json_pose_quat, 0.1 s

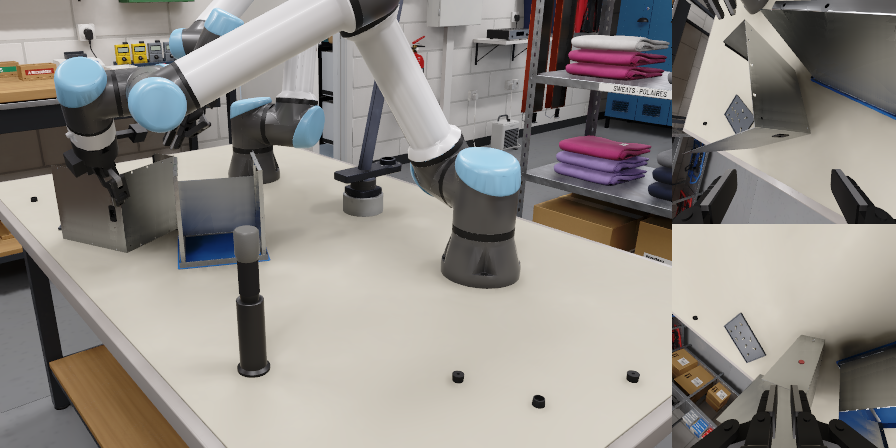R 394 -194 966, 40 -25 -88, -43 80 -42, 13. L 603 -55 929, -23 -58 -78, -20 82 -54, 85. Camera 965 1124 1275, -58 -74 -35, -79 62 0
{"right": {"position": [0.394, -0.194, 0.966], "rotation": [0.165, -0.260, 0.935, -0.178], "gripper": 0.013}, "left": {"position": [0.603, -0.055, 0.929], "rotation": [0.143, 0.060, -0.942, 0.298], "gripper": 0.085}}

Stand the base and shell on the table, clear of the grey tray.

{"right": {"position": [0.377, -0.204, 0.923], "rotation": [0.223, -0.269, 0.903, -0.251]}, "left": {"position": [0.614, -0.089, 0.895], "rotation": [0.163, 0.069, -0.917, 0.358]}}
